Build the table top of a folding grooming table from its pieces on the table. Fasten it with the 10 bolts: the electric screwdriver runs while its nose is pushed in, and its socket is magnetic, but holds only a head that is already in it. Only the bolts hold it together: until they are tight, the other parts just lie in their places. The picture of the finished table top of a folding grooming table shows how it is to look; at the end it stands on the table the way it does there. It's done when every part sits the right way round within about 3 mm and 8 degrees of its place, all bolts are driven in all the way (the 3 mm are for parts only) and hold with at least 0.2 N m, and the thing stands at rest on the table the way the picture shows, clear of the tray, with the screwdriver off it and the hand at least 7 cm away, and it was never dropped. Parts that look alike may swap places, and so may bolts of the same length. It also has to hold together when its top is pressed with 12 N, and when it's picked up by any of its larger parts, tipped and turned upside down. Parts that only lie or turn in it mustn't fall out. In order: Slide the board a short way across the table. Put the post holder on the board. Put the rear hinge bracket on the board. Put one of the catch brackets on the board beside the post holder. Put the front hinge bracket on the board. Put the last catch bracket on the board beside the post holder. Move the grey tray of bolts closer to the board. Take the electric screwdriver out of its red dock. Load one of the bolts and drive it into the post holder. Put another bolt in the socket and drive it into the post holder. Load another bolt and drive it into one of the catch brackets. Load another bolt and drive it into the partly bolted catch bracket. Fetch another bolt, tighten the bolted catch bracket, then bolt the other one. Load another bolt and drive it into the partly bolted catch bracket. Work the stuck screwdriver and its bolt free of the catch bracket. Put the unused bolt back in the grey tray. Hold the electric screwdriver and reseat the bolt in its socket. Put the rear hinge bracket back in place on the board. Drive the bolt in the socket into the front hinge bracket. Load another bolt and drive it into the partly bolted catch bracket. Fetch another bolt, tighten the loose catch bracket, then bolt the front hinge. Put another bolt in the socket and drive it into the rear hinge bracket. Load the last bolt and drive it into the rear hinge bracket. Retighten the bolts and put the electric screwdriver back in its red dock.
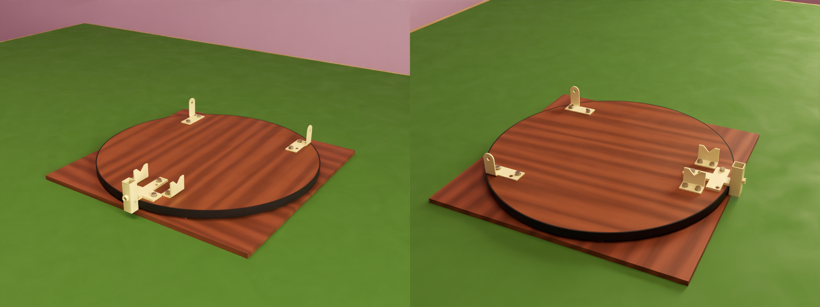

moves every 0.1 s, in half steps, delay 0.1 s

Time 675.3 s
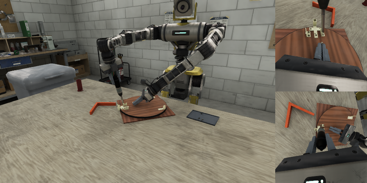C522 R467575475517597518584477550030e480519533 L490614482421562504506502600002e587534472

hold
hold
hold
hold
R493508498500500500509
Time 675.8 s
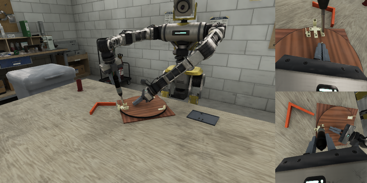C522 R467575475517597518584477550030e480519533 L490614482421562504506502600002e587534472

R495508496
R495508496499502498509
hold
R493508498500500500500
R495506496
